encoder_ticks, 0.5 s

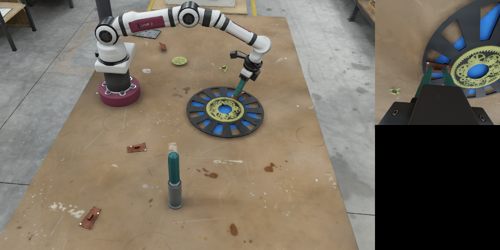R joints -1 70 47 -20 91 -3, 498 37 787, -24 12 -96, -44 -90 0, 27. Camera 385 -996 1563, -7 72 -69, 100 10 0
2038,2848,2582,1822,3088,2018,27

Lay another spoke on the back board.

2077,2748,2719,1808,3053,1952,27
